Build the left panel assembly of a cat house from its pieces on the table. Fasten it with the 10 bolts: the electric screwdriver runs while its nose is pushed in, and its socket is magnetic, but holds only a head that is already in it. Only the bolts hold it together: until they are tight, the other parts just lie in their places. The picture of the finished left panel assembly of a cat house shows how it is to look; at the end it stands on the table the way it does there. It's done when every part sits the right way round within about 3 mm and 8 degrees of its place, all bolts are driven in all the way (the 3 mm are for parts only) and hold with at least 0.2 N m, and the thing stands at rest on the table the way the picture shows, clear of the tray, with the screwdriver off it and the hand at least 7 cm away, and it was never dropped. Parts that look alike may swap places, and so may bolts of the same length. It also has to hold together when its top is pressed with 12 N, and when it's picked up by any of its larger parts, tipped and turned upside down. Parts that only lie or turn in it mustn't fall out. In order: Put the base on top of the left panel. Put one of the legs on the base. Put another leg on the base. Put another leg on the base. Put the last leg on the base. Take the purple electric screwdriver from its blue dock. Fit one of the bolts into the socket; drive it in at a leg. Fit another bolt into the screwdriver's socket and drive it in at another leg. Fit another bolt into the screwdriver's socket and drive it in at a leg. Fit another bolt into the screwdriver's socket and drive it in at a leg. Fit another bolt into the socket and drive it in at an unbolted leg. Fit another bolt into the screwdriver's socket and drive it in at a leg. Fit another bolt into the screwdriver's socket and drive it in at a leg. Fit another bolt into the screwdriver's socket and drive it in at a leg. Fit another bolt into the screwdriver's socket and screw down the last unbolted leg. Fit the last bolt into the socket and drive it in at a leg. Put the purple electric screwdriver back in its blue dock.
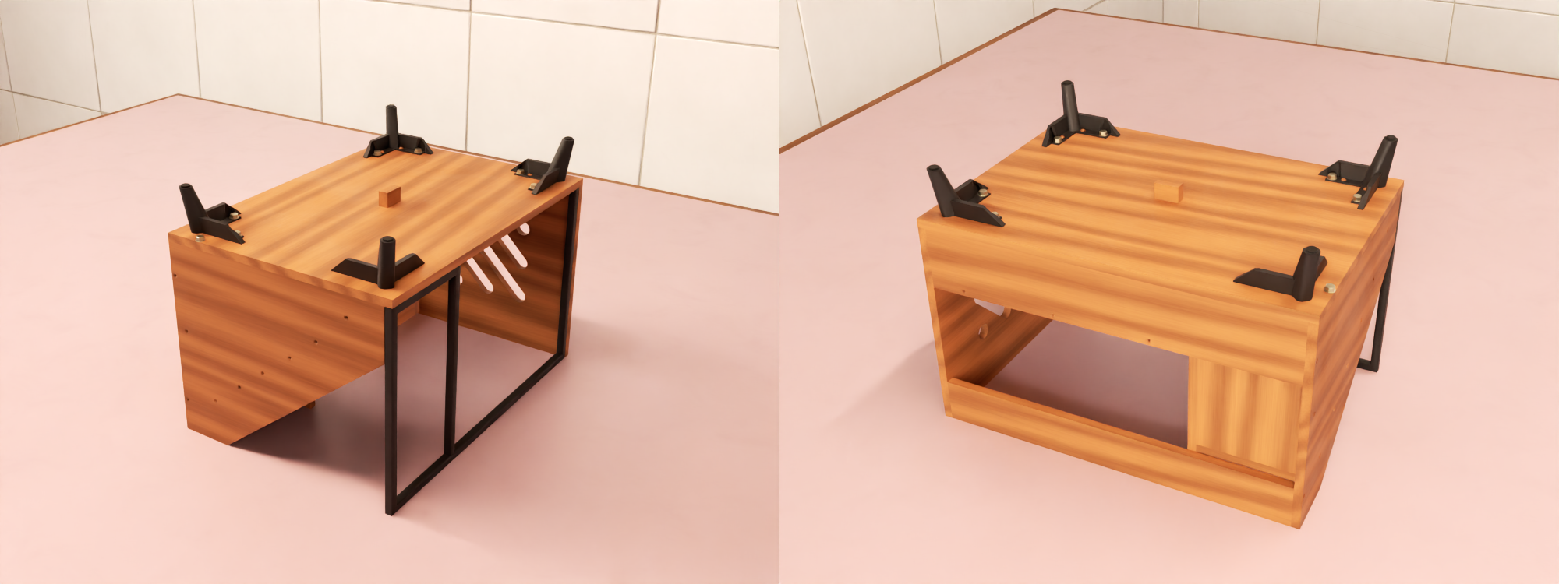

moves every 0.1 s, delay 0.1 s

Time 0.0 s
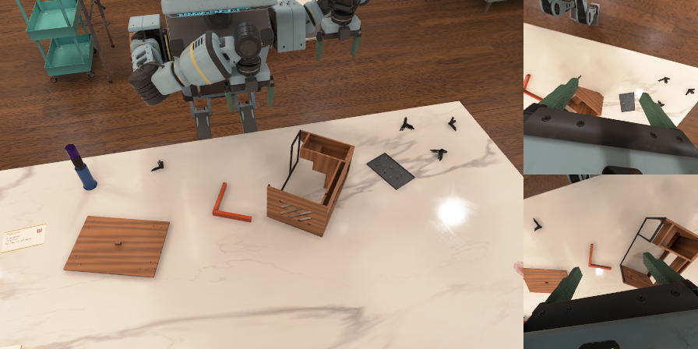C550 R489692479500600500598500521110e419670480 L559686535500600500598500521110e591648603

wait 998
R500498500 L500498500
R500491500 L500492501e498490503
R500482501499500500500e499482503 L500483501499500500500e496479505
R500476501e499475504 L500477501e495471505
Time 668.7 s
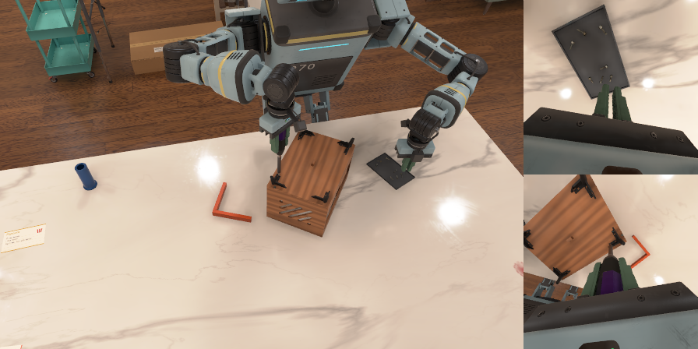C550 R510698443501600500430501428029e444654482 L623760475500600501600500501008e673700533

R501504501
R501502501
R500501500
R500501500
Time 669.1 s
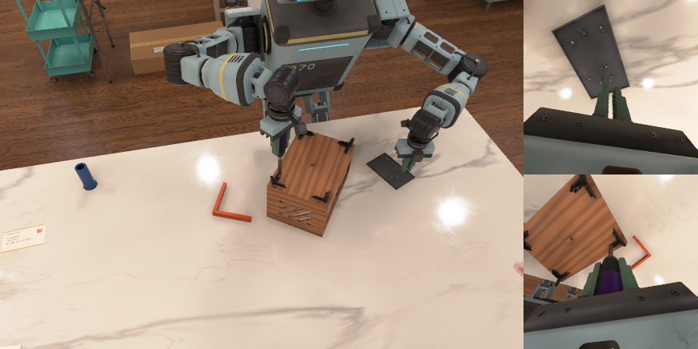C550 R510700443501600500430501428029e444655481 L623760475500600501600500501008e673700533

hold
hold
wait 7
R500502500
R500504501
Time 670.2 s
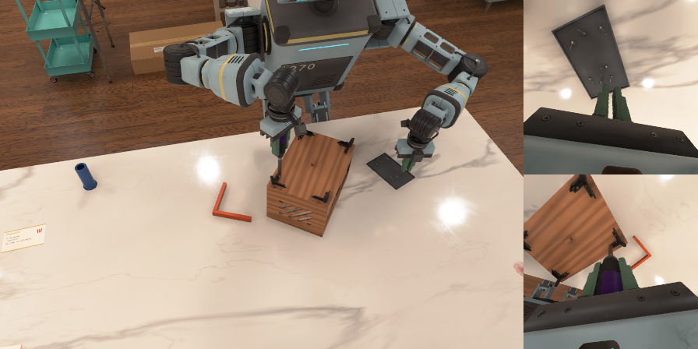C550 R510700443501600500430501428029e443655481 L623760475500600501600500501008e673700533

R500505501
R500505500
hold
hold
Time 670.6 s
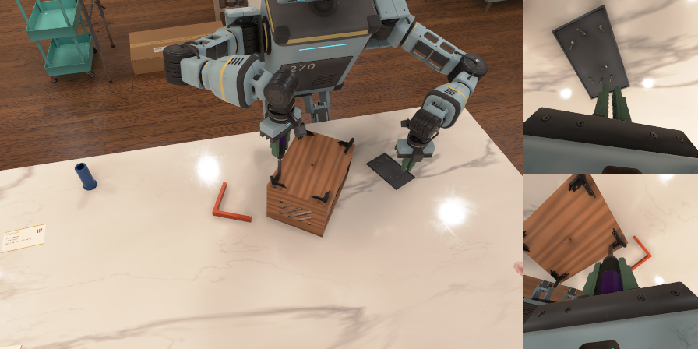C550 R510702443501600500430500428029e443656481 L623759475500600501600500501008e673700533

hold
hold
R500503500e499510498
R500505500
hold
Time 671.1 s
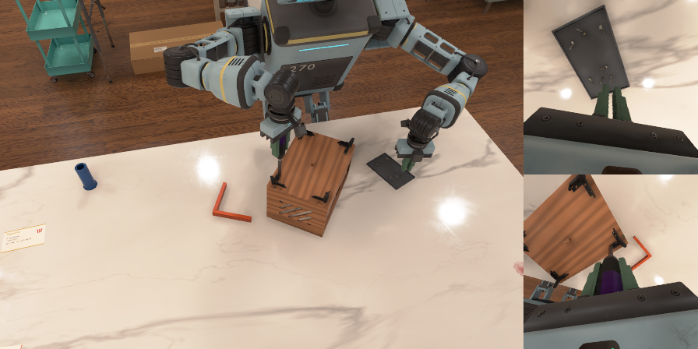C550 R510702443501600500430500428029e443657481 L623760475500600501600500501008e673700533

L500499499
hold
hold
R500505500
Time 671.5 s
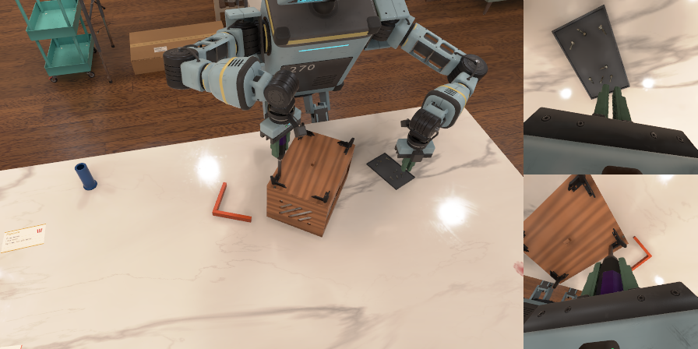C550 R510702443501600500430500428029e443658481 L623760475500600501600500501008e673701533

hold
hold
hold
R500505500
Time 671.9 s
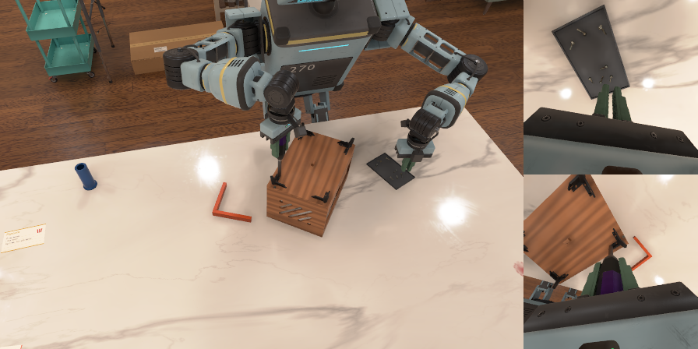C550 R510703443501600499430500428029e443658481 L623760475500600501600500501008e673701533

hold
hold
hold
hold
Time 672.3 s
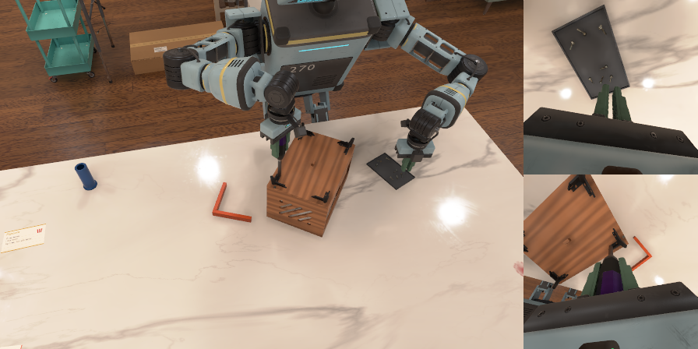C550 R510703443501600499430500428029e443658481 L623760475500600501600500501008e673701533

R500505500
hold
hold
hold
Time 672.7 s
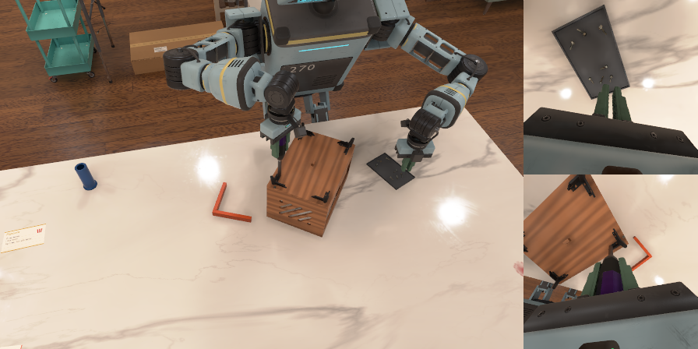C550 R510703443501600499430500428029e443658481 L623760475500600501600500501008e673701533

R500505500
hold
hold
hold
